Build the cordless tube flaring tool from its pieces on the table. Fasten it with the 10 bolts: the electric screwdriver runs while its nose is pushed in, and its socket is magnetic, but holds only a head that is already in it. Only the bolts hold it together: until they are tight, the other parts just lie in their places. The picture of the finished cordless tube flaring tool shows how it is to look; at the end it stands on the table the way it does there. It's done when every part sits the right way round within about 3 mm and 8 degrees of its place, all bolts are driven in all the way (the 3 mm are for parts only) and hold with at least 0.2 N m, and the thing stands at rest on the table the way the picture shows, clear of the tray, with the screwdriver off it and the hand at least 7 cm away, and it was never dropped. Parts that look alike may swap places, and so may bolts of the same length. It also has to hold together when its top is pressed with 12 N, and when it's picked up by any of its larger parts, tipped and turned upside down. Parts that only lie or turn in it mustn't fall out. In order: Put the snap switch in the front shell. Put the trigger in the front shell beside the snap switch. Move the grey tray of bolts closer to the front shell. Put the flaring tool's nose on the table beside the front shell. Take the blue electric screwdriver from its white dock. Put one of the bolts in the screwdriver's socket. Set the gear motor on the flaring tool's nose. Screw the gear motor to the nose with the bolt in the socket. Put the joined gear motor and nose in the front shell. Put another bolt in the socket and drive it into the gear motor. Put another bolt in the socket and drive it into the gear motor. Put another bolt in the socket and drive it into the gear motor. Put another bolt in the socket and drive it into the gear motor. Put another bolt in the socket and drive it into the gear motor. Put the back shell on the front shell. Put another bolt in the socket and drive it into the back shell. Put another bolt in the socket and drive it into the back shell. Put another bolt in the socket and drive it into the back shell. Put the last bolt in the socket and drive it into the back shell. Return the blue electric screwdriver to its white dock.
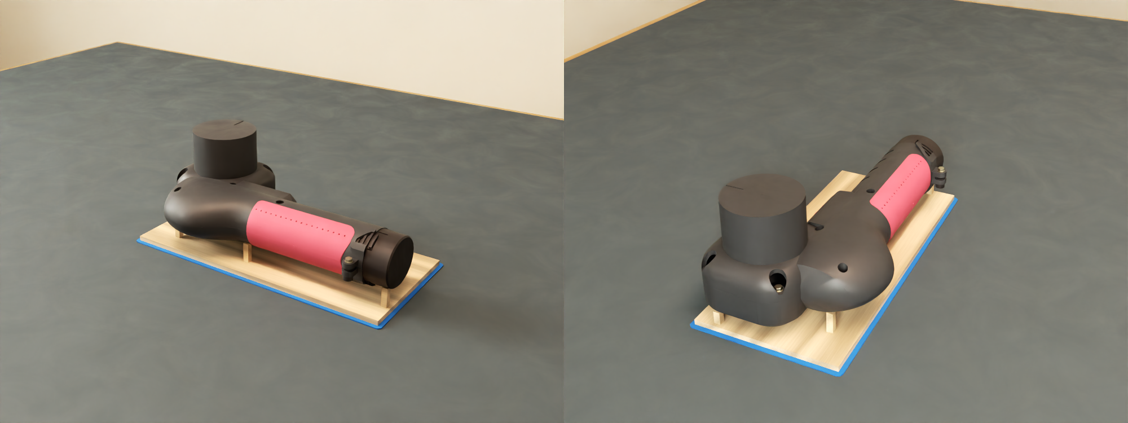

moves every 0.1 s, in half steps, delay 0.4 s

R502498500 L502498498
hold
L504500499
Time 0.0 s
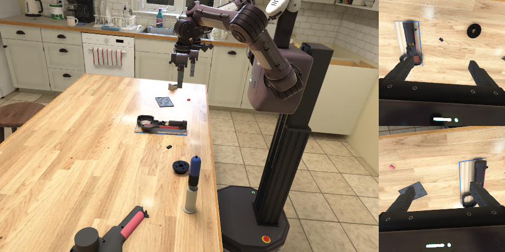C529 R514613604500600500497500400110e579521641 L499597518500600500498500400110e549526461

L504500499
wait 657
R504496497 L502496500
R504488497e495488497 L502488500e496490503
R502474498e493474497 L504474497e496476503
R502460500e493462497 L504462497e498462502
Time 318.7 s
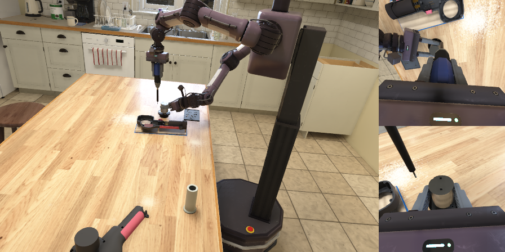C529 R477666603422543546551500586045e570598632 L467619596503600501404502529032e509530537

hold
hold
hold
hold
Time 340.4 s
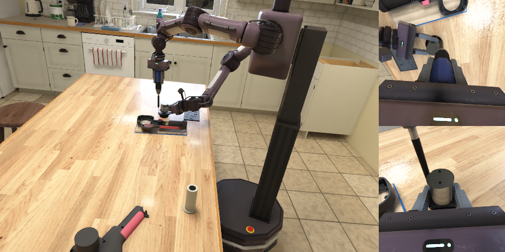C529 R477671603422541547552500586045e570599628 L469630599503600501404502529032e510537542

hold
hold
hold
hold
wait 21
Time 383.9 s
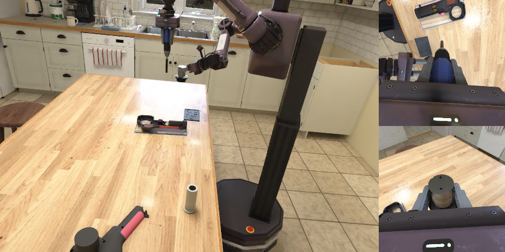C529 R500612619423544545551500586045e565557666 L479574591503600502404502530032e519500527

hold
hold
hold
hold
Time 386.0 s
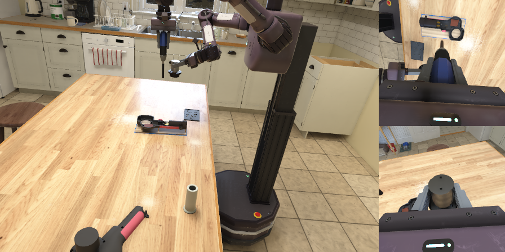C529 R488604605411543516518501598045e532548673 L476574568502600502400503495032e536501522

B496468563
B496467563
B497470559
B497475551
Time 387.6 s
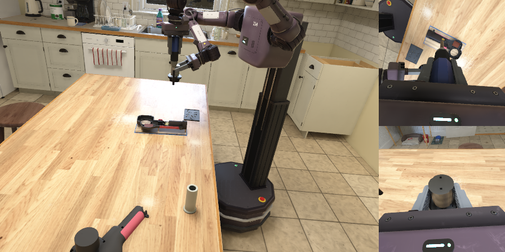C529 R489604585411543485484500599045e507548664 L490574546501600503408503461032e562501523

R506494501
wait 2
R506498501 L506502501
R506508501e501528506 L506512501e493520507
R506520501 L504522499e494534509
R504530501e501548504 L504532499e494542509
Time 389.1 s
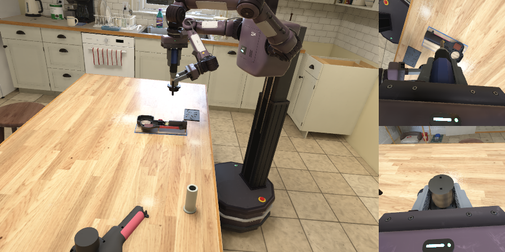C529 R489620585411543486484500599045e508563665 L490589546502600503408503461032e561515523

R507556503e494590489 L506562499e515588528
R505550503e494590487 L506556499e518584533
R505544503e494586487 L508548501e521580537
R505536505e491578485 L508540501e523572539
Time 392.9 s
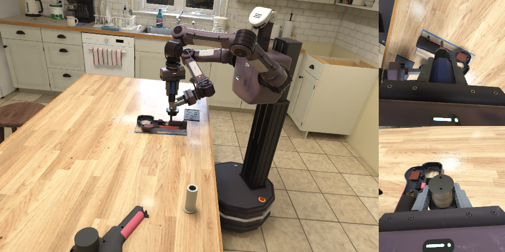C529 R490654586411543485484500599045e510608674 L490624546501600503408503461032e562551524

Re514532508
Re515534503
Re514534501
Re514534498
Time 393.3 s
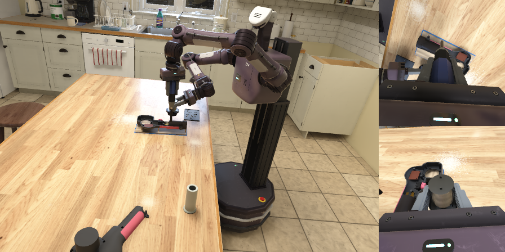C529 R490655586411543485484500599045e513615679 L490624546501600503408503461032e562551524

Re515536495
R499490504500496500500 L503494506500504500500
R488488512504488497500 L499494518500512502500e494492525
R470488526505474493500 L493494538498522502500e496482543
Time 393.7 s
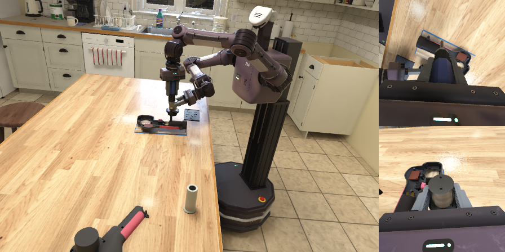C529 R490655586411543485484500599045e517623680 L490624546502600503408503461032e562551524

R456490540506462489500 L487492555498532502500e490484561
R448488548508454488500 L483490562499536504500
R447486542510446490500e547434595 L484492560499536504500
R446478530507440493500 L488492549500532502500
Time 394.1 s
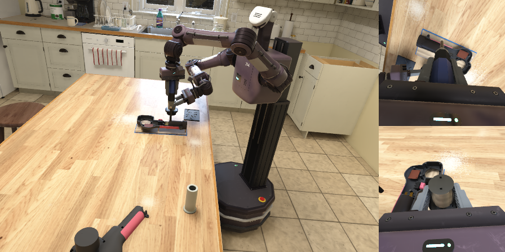C529 R487654587414546479476499597045e520627684 L489624549501600503405502468032e562550526

R450478515505436493500 L494494534500522502500
R451474501503434493500 L497496517500512502500
R457474487499434496500 L501496504
R461474476496434499500 L506498499500502500500
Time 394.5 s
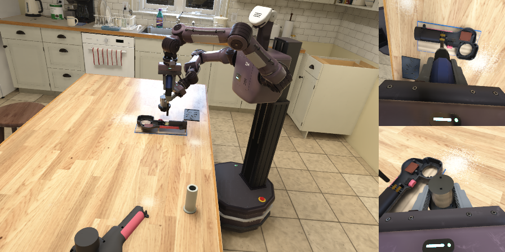C529 R475654596432557453442498581045e529615706 L485623563500600502400500494032e560547537

R467474463492434499500
R473472450486434500500
R482476434484436501500
R488476421482440501500e424460369
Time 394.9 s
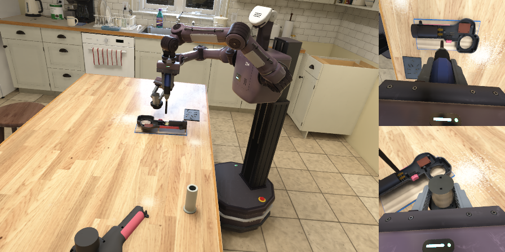C529 R465652596468561428409502542045e531609709 L483623566500600502400500502032e559548542

R493474416480444502500e435440353
R495480426482454503500e455446350
R496498446484468503500e478474366 L506494499
R498512468488480502500e493500394
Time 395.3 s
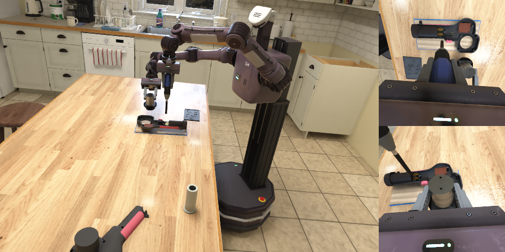C529 R459649584509553416400505492045e517608691 L483623566500600502400500503032e559548542

R502520489494490501500e501514435
R504516499
hold
R508494501
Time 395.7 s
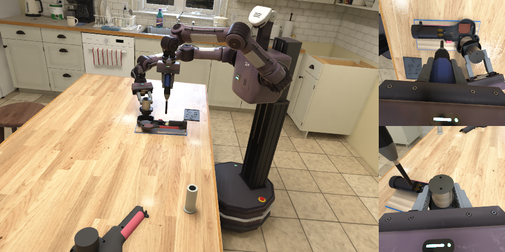C529 R457650568535544417408501461045e507598661 L483623566500600502400500503032e559548542

hold
R506492501498500498500
hold
R506492501498500498500
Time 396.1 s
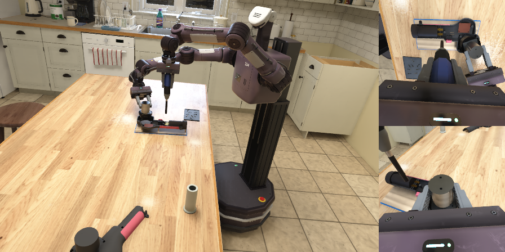C529 R456653568537543418409500458045e507600654 L483623566500600502400500503032e559548543

hold
hold
hold
hold
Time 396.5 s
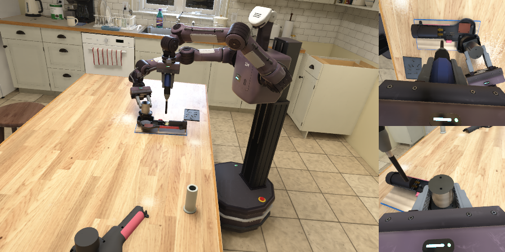C529 R456653568538542418409500458045e507601654 L483623566500600502400500503032e559548543

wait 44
R506494501
R506506501
R508518501500500500500
R508522501
R506518501500500500500
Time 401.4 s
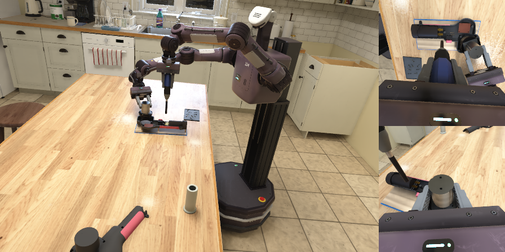C529 R456653568538542418409500458045e507601654 L483623566500600502400500503032e559548543

R507508503
hold
R506490501
hold
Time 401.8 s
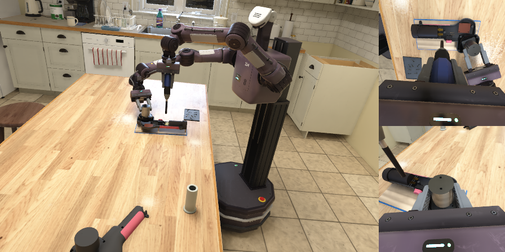C529 R456659568538543418409501458045e507603652 L483623566500600502400500503032e559548543

hold
hold
hold
hold
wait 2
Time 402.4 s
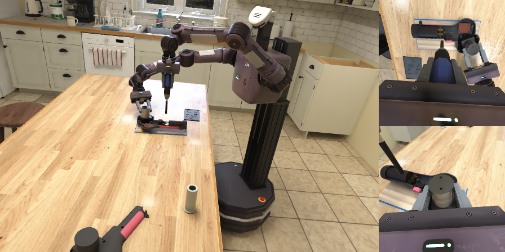C529 R456660568538543418409501458045e508604651 L483623566500600502400500503032e559548543

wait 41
R506492501
R506498501498500500500
R506504501
R508506501
R508504501
R508502501
R506500501
R506500501
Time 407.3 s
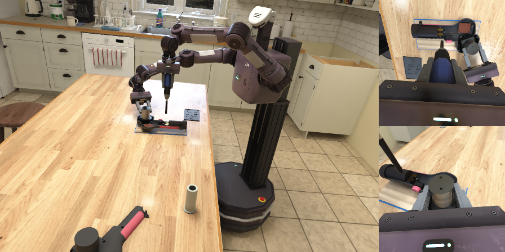C529 R456662568538543418409501458045e508605651 L483623566500600502400500503032e559548543

R506504501
hold
hold
hold
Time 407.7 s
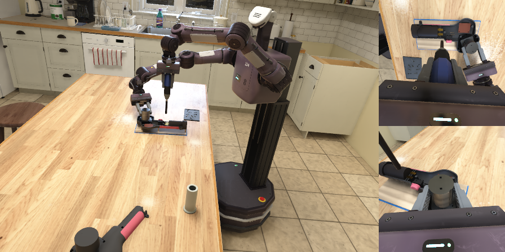C529 R456664568538543418409501458045e508606650 L483623566500600502400500503032e559548543

hold
hold
hold
hold
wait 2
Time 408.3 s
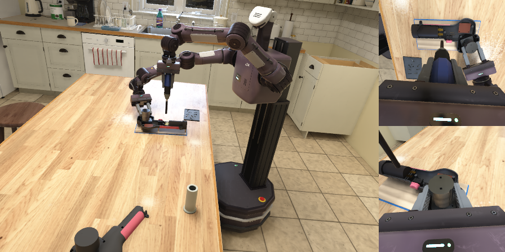C529 R456665568538543418409500458045e508607649 L483623566500600502400500503032e559548543

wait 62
R506500499500500502517
hold
hold
hold
hold
hold
hold
hold
R505496505
R500490514
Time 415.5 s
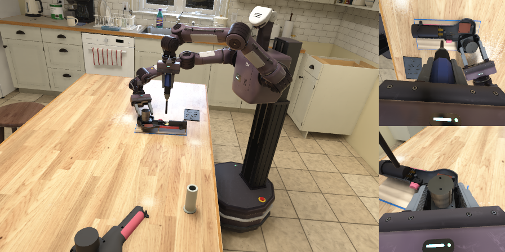C529 R456665568538543418409500458062e508607649 L483623566500600502400500503032e559548543

R494484525
R488478537
R488476537
R495480527
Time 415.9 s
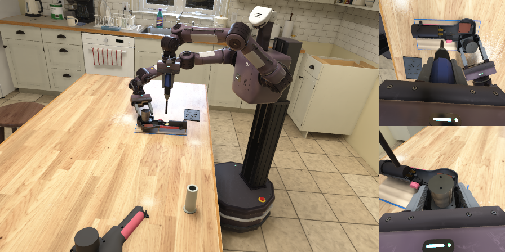C529 R456665568538543418409500458062e508607649 L483623566500600502400500503032e559548543

R499488516
R503494506
hold
hold
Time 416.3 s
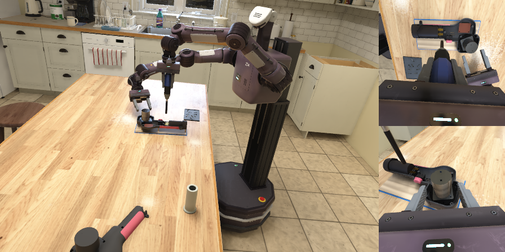C529 R453661576538543418409500458062e508604652 L483623566500600502400500503032e559548543

hold
hold
hold
hold
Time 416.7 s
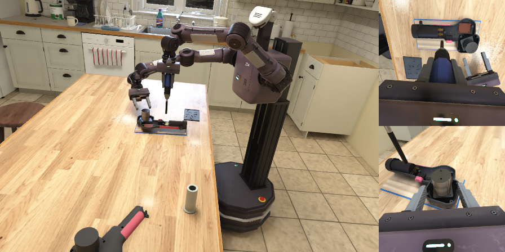C529 R452660577538543418409500458062e507603653 L483623566500600502400500503032e559548543

R506492501 L506492499e497496505
R506482501 L506482499e497486505
R506472499 L504470497e497478507
R506462499e502470487 L504462499e495470507
R506452499e500460490 L504452499e495460505
R506444501e502452489 L504444499e495452505
R508438501e502446487 L504438499e493446505
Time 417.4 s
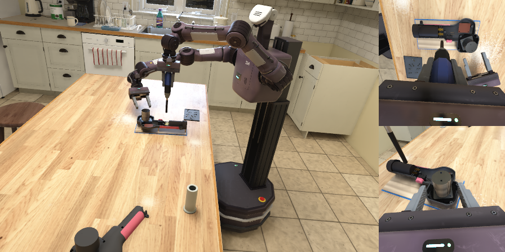C529 R452658577538543418409500458062e507602653 L484621566500600502400500503032e559546542

R506432499e502438487 L504432497e492438503
R506430499e501432486 L504428497e488430502
R506428501e503426485 L504428499e484424499
R506428499e503422485 L504428499e479418496
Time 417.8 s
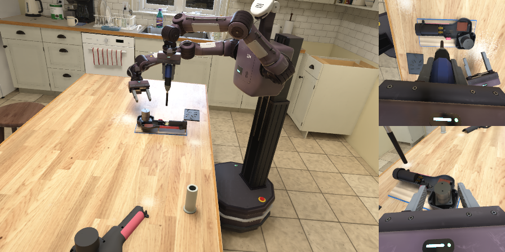C529 R452647577538543418409500458062e507592653 L484610566499600502400499503032e560536543

R506430499e503418485 L504428499e474416492
R506434499e505418485 L504432499e468414490
R506442501e505418483 L502438500e463414486
R508448501e505422483 L502446500e461418485
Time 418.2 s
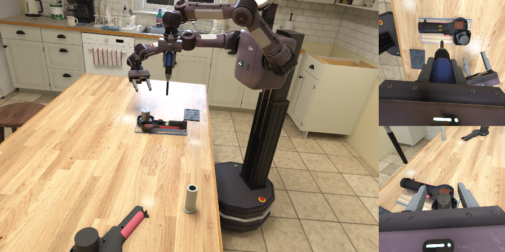C529 R452631577538544418409500458062e507579654 L484594566498600503400498503032e562524544

R506456499e505428483 L502454500e458424481
R506466499e505438483 L502464500e458432481
R508478499500502498500e505450485 L502474500e458444481
R506488499e505464485 L504484499e461460485
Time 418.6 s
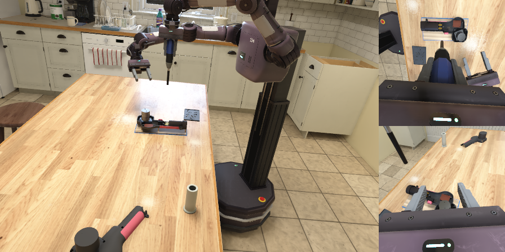C529 R452618577538544419409500458062e507567654 L484580566498600503400498503032e564512546

Re505478485 Le467474488
R506500499498500500500e503488485 Le474484492
L504498499
hold
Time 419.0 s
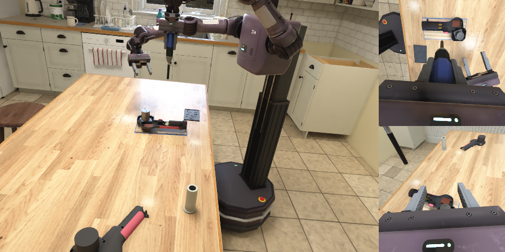C529 R452611577538544418409500458062e507558654 L484574566498600502400498503032e563503545

R508496501
hold
hold
B500501499
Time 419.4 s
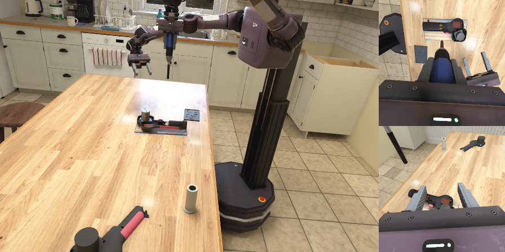C529 R452612577538543418409500458062e507554653 L483574566500600502400500503032e559499542

B501505490
B502512475
B504520459
B506527446
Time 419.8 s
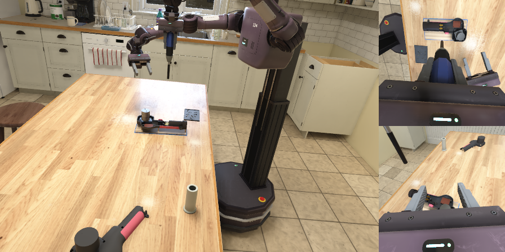C529 R452611577538543418409500458062e507554654 L484574566500600502400500503032e559499543

B507531438
B507532436
B507530439
B506526447
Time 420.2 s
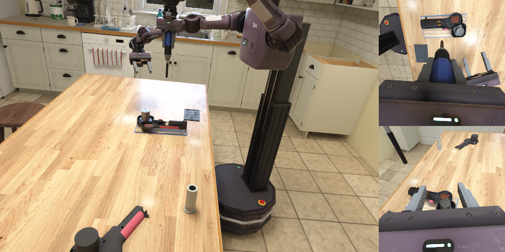C529 R451611586530543415406500467062e512554656 L481574573500600502401500512032e556499542

B504519460
B502511477
B501505489
B499506486
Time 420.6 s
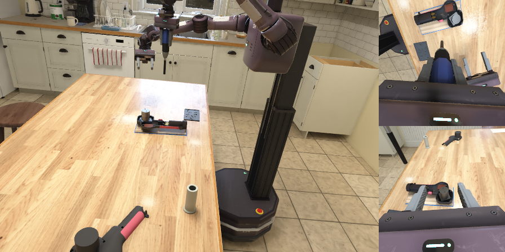C529 R450611604513543411401500485062e523554661 L477574584500600502405500531032e545499541

B497513472
B497522455
B497529443
B496532437
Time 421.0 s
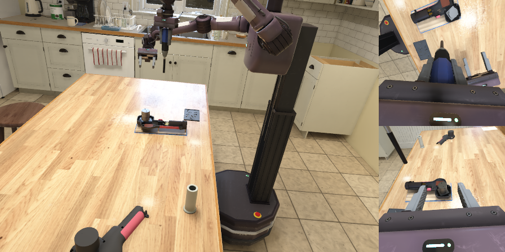C529 R451611610507543410400500492062e529554663 L477574589500600502407500537032e540499541

B496532437
B496529441
B497524450
B498518463
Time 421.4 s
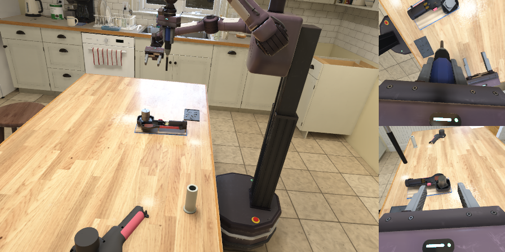C529 R458611624494543410400500507062e541554665 L480574600500600502414500550032e536499542

B499510480
hold
hold
hold
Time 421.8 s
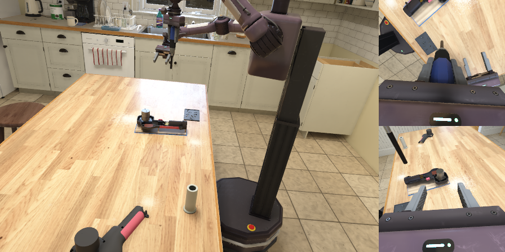C529 R468611638479543412403500524062e557554664 L486574610501600502423500564032e531499544

hold
hold
hold
hold
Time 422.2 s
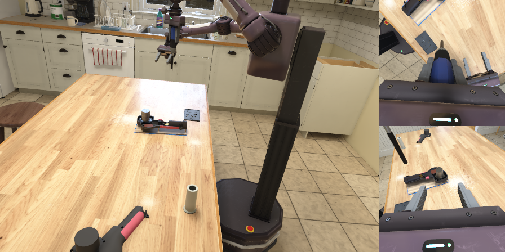C529 R469611640477543413403500526062e560554663 L486574611501600501425500566032e530499545

hold
hold
hold
R505496495 L503496495
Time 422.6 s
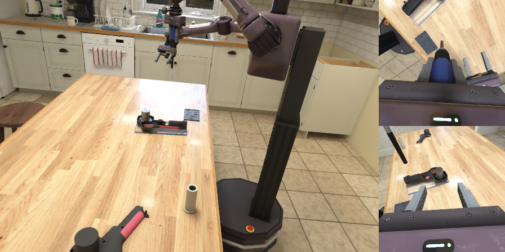C529 R469611640477543413403500526062e560554664 L486574611501600502425500566032e530499545

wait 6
R505498495500500500503
R511502492501504492500
R516508489500512478495
R524516486501522457500
R531526482501532439488
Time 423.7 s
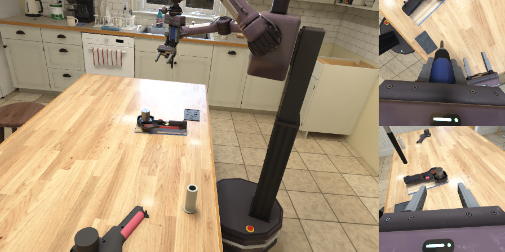C529 R469611640477543413403500526062e560554663 L486574611501600502425500566032e530499545

R537530479500540431500
R541534478501546425484
R541536478503550424500
R541536477503552426496
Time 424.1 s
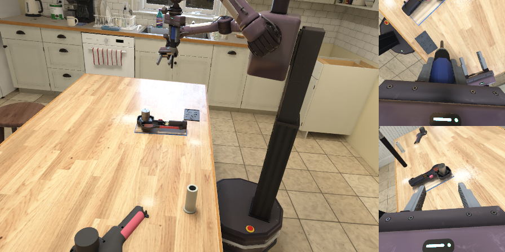C529 R472614638477549416410523537065e562554666 L486574611501600501425500566032e530499545

R541534477501556429500
R541534478502558431496
R541534480504562432500
R539534479505564434496
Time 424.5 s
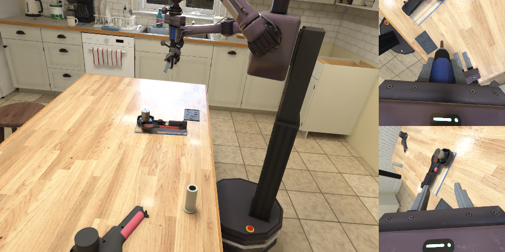C529 R480622634480562424455563564045e567557671 L486574611501600502425500566032e530499545

R539536477505568438500
R539536479506570440496
R539534481506572444500e509512503
R539534479509574446496
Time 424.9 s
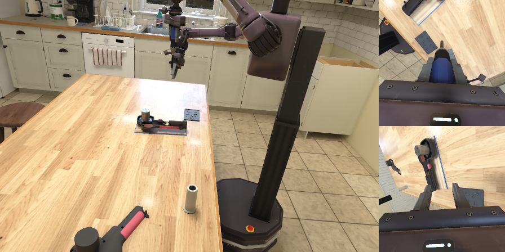C529 R488630630483574435523567570037e574565675 L486574611501600502425500566032e530499545

R539534479509576450500e503512495
R539534479508578452496e499508496
R539534481510580455500e497506496
R539534481511580459497
